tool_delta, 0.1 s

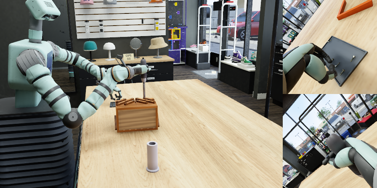R 19 244 1418, 32 0 95, 95 0 -32, 0, tips 11 47 97, 17 26 96, 5 35 64. L -182 522 1728, -1 100 -6, -99 0 15, 0, tips 15 -30 90, 16 -49 92, 5 -37 62. Base. Camera 543, -1 27 96, 100 3 0

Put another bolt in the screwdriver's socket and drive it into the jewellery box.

R497501500500501500500t508513493i501493495m500500497 L500500500500500500499t500499500i500500500m500500500 B500500500
